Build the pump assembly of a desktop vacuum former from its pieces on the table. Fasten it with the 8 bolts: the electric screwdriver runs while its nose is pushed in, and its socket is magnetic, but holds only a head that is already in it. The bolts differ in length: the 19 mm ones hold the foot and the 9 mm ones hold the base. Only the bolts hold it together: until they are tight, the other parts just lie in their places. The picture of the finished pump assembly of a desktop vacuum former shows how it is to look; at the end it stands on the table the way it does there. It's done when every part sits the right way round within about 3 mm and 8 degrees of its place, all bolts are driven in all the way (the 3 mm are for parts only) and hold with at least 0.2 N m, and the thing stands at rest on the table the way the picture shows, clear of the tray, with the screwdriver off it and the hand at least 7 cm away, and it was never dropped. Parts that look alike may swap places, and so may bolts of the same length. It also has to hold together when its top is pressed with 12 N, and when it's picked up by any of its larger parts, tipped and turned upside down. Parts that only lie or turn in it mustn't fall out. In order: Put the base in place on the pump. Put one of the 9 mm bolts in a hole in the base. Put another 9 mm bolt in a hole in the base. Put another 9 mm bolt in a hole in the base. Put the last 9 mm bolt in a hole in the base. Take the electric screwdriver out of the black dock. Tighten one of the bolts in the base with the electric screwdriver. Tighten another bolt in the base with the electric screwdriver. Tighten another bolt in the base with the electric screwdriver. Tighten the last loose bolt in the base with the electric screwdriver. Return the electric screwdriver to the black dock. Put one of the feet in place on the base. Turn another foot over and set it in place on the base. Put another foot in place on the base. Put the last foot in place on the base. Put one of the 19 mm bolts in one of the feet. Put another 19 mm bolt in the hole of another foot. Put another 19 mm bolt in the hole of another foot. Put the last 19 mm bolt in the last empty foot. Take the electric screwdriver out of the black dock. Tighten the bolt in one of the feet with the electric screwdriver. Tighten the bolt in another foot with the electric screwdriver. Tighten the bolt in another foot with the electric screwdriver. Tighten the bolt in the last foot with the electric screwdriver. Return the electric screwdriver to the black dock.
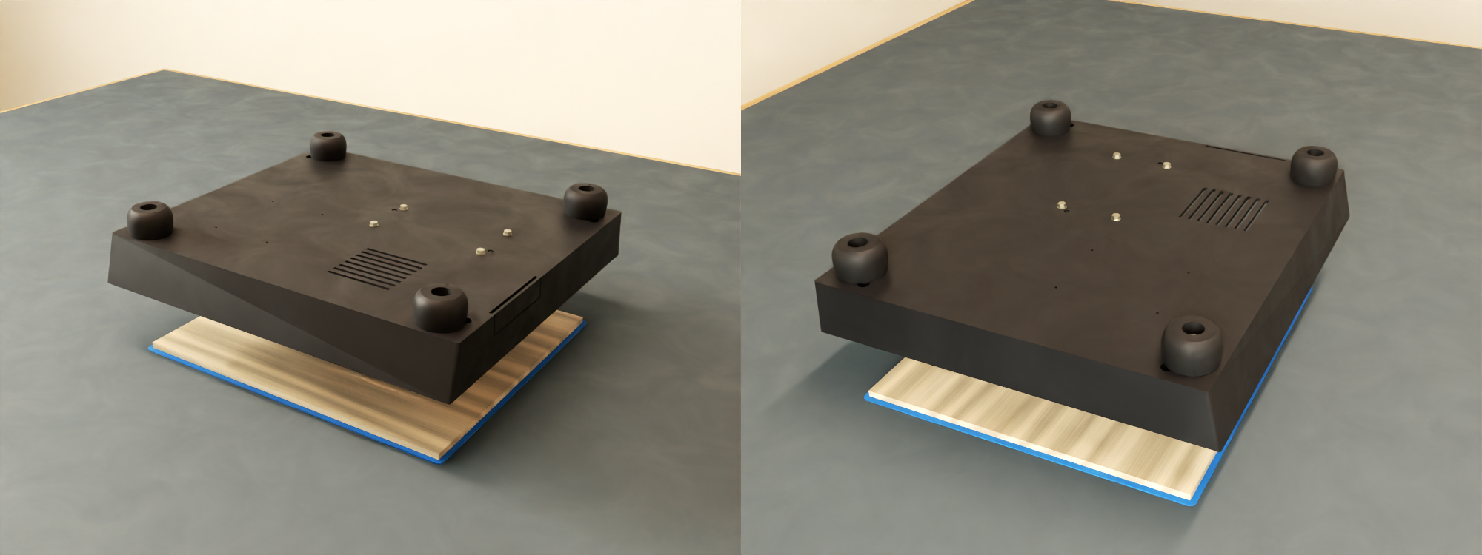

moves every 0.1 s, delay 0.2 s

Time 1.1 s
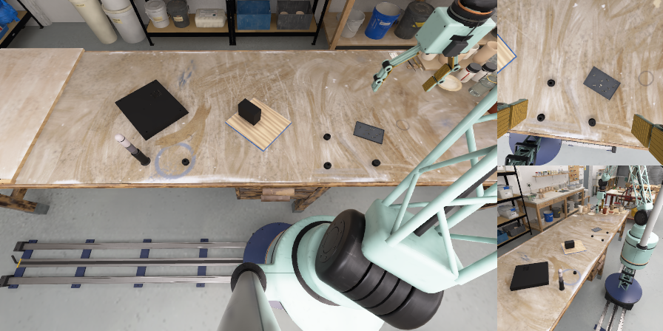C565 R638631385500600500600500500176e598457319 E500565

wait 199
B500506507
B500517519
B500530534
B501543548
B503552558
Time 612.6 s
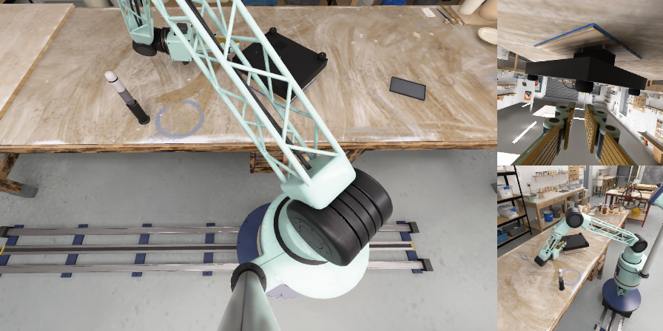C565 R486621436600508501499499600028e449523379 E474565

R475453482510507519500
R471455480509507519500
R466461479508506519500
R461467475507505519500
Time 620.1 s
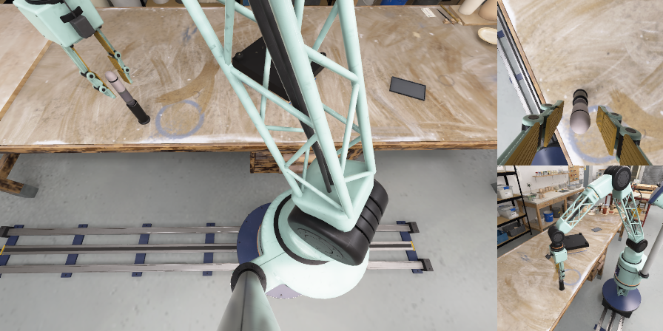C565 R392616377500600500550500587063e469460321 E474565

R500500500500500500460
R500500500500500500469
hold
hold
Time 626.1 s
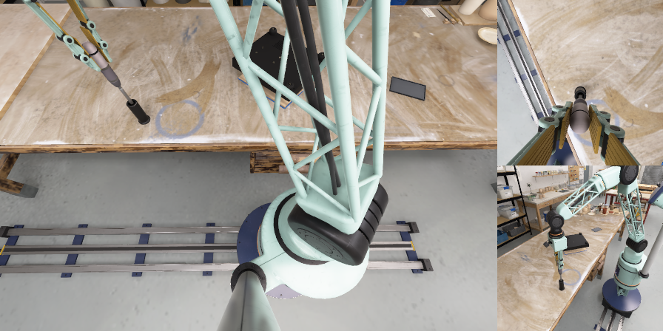C565 R393590377499600500550500587030e478454315 E474565

R531481537
R537495543
R540500541500500500500
R543501536
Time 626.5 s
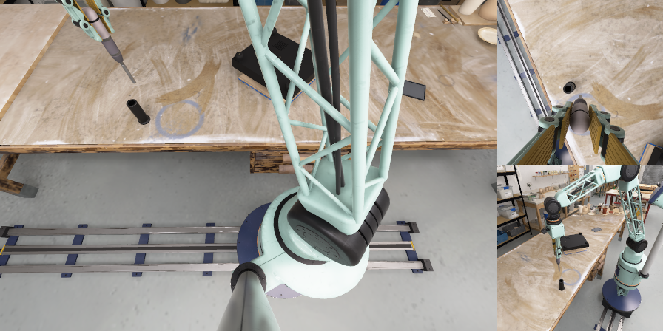C565 R403577388499600499550501587030e486450315 E474565

R547500531
R551499524
R555498520
R556498516
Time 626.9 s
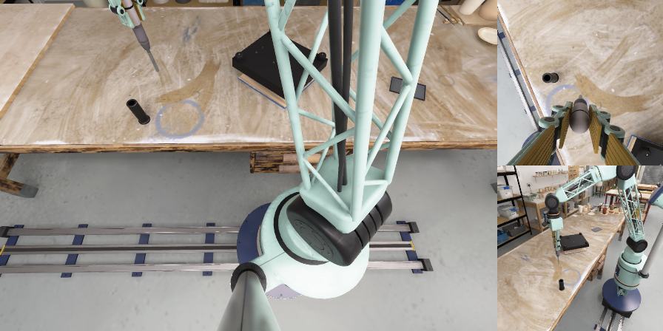C565 R422578403498600499549502587030e494449321 E474565

R555498514
R556499512
R558499510
R558499508
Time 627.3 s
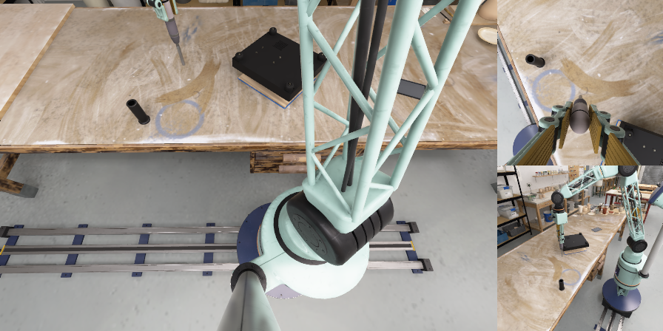C565 R445577410497600499549502587030e506446320 E474565

R558499506
R558500505500500498500
R557500505
R556501504
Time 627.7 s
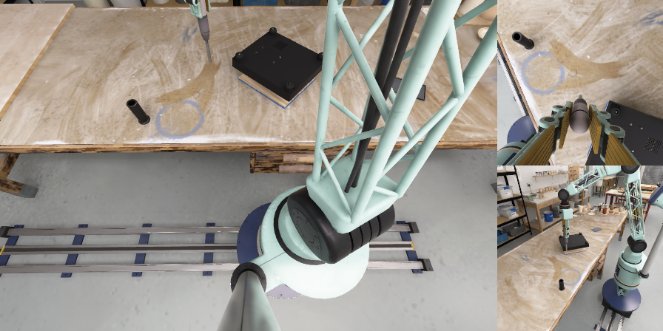C565 R469577413497600500549502587030e517443317 E474565

R555501501
R556501498
R557500493
R558501489
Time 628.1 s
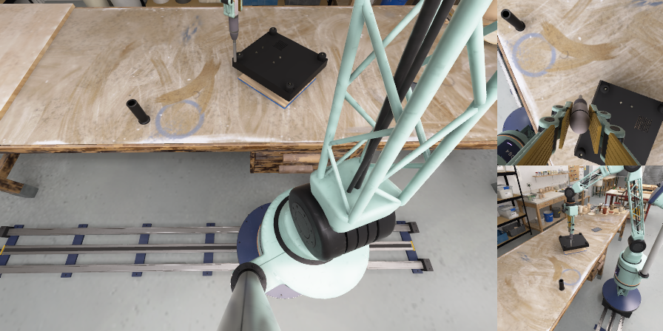C565 R493578414496600500549502587030e526440314 E474565

R557501485500500498500
R553502479
R549503474
R545503470
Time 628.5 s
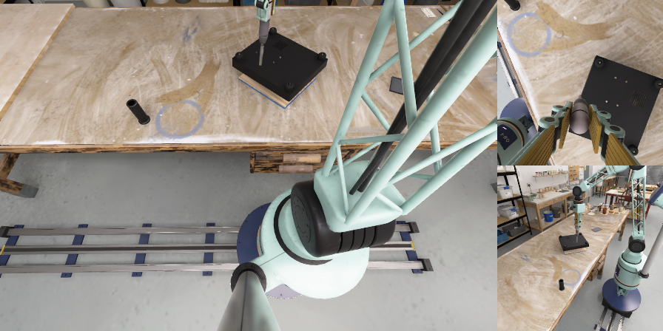C565 R517579409496600500549502587030e535438308 E474565

R541502470
R532504475
R523506482
R513509490
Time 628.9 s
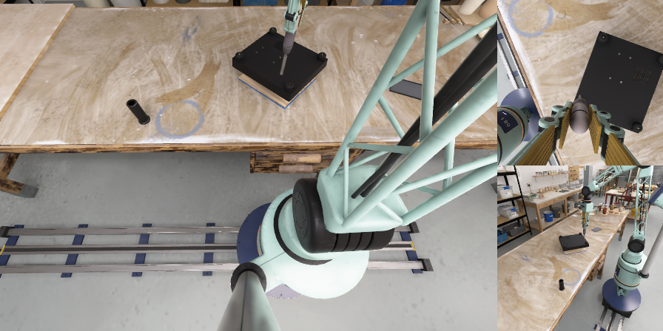C565 R535580397496600501550501587030e541435297 E474565

R506510495
R501508499
hold
hold
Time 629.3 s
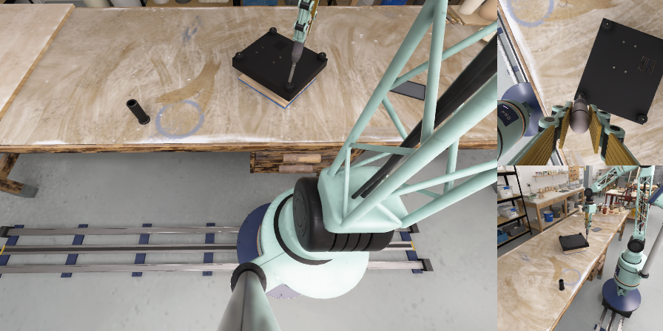C565 R540584394498600500550501587030e542435294 E474565

hold
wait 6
R501500500
R502503500
R502504501
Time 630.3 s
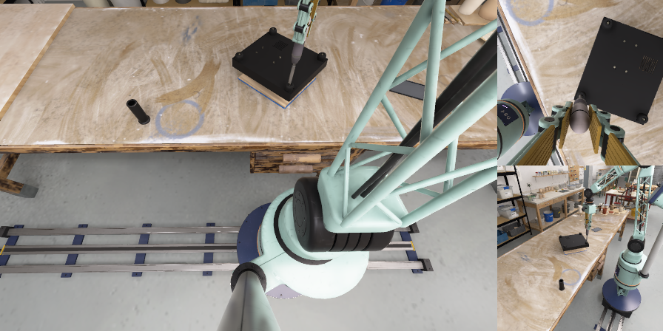C565 R540585394498600500550501587030e542435295 E474565

hold
hold
hold
hold
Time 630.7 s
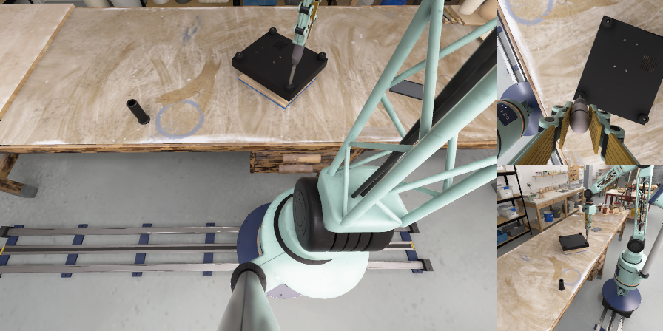C565 R540586394498600500550501587030e542435296 E474565

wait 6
R500501500
R500503500
R500504500
R500504499
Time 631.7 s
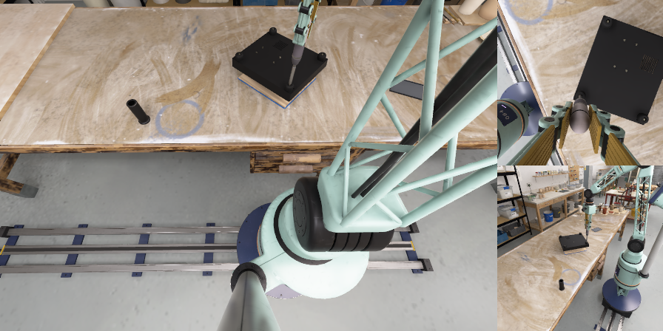C565 R540586394498600500550501587030e542435296 E474565

R500505500
hold
hold
hold
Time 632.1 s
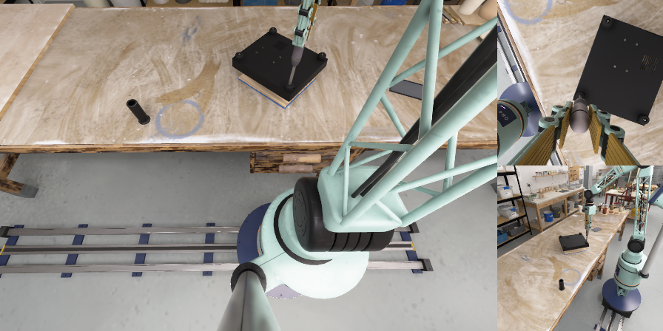C565 R540587394498600500550501587030e542435297 E474565

R500502499
R500503499
hold
R500503500
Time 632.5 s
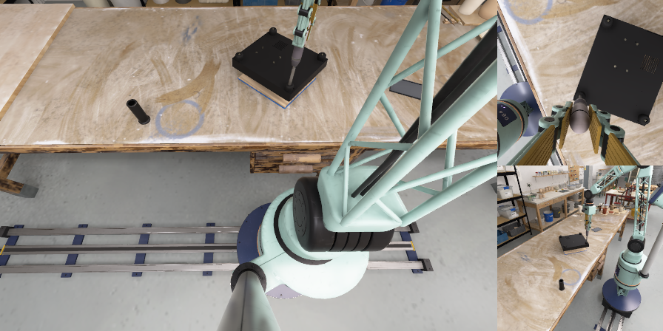C565 R540588394498600500550501587030e542435297 E474565

hold
R500503500
R500503500
hold
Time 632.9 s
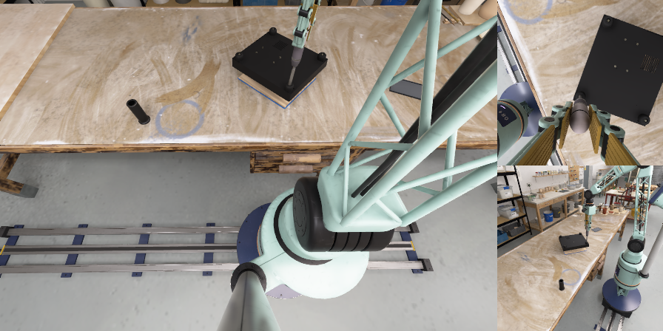C565 R540588394498600500550501587030e542435297 E474565

R500503500
R500504500
hold
hold
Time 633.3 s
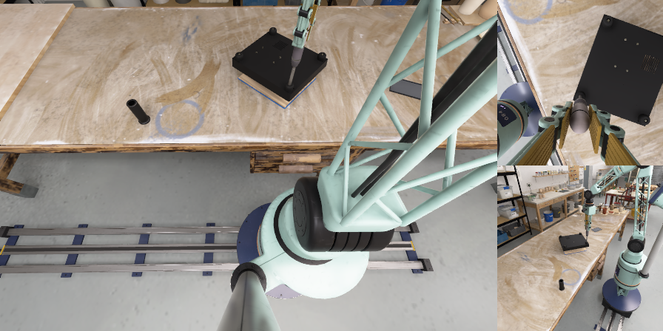C565 R540588394498600500550501587030e542435298 E474565

R500502500
hold
R500503500
hold
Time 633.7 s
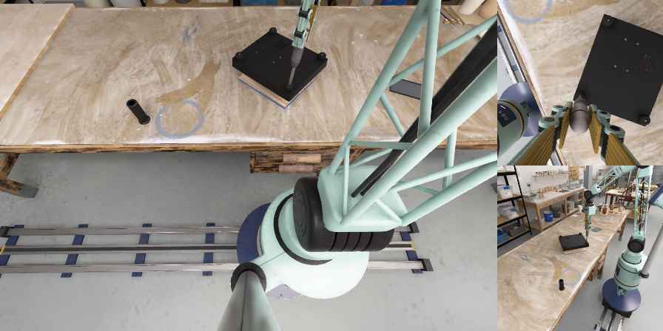C565 R540588394498600500550501587030e542435298 E474565

hold
hold
R500503500
hold
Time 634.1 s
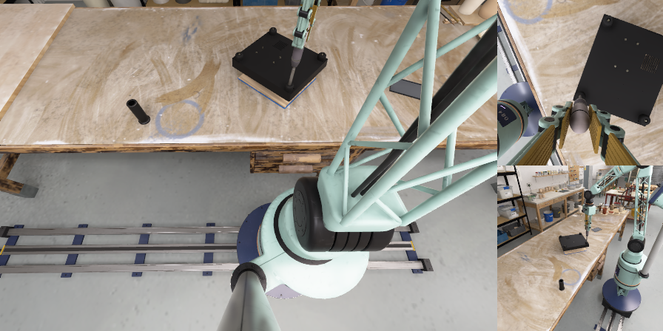C565 R540588394498600500550501587030e542435298 E474565

hold
R500503499
hold
R500503500
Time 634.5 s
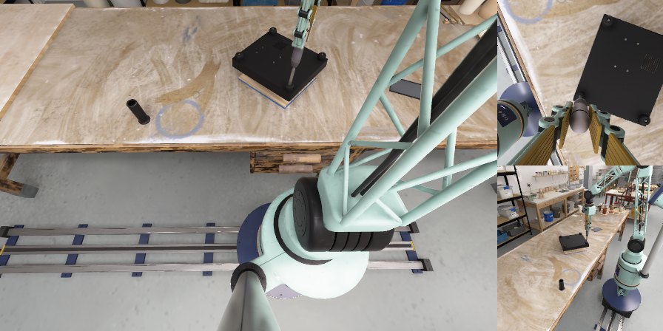C565 R540588394498600500550501587030e542435298 E474565

R500504500
hold
hold
hold
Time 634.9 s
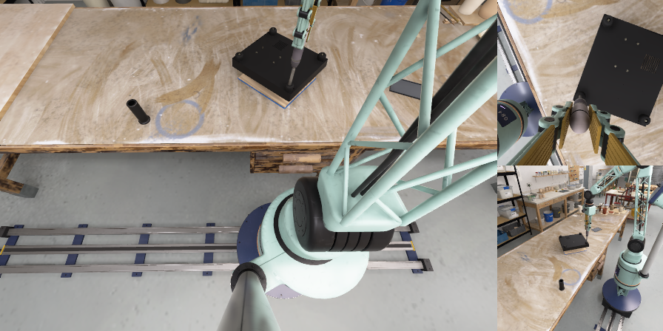C565 R540589394498600500550501587030e542436298 E474565

hold
hold
hold
R500504500
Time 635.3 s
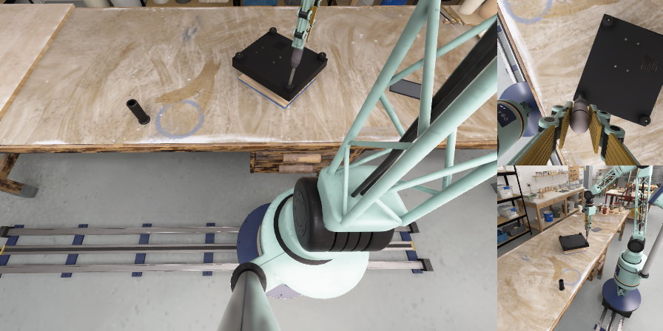C565 R540589394498600500550501587030e542435298 E474565

hold
R500503500
hold
hold
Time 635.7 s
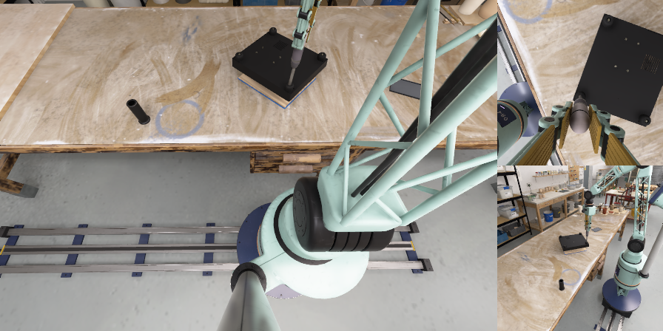C565 R540589394498600500550501587030e542436298 E474565

hold
R500504500
hold
R500503500
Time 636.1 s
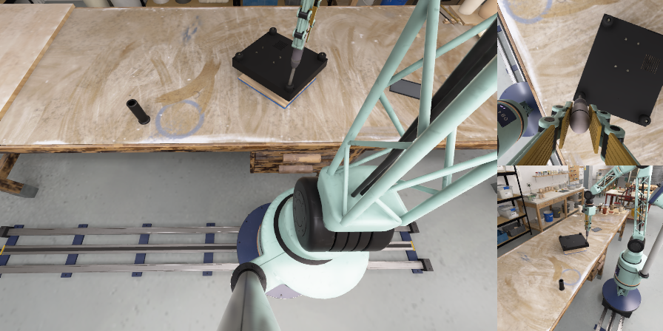C565 R540589394498600500550501587030e542436298 E474565

hold
hold
hold
hold
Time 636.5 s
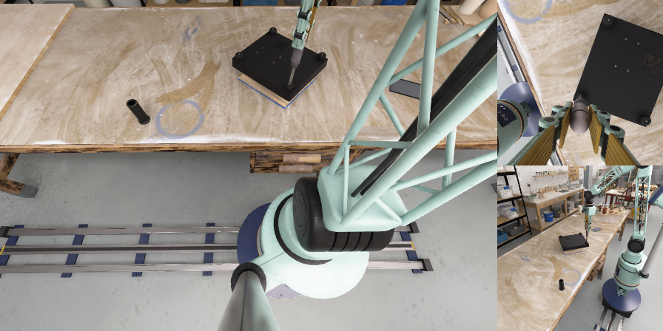C565 R540589394498600500550501587030e542436299 E474565

R500503499
R500504499
hold
R500503500
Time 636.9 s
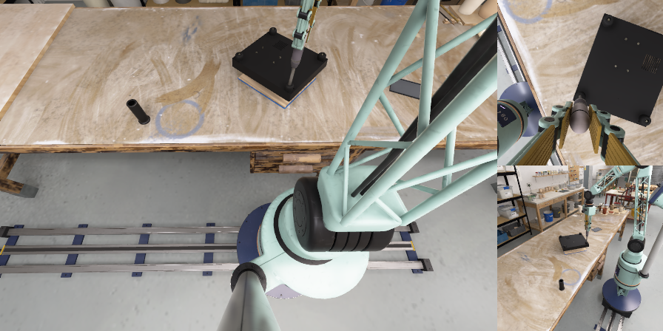C565 R540589394498600500550501587030e542436299 E474565

R500503500
hold
hold
hold
